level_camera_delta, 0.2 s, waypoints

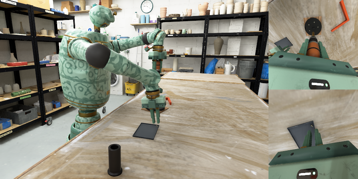R 109 344 804, 14 99 -4, 94 -15 -30, 12. L 143 135 1086, 0 100 0, 82 0 57, 32. Base. Camera 385, 0 23 97, 100 0 0

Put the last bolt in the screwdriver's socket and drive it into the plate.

R501507505500499500500 L500499500500500500490
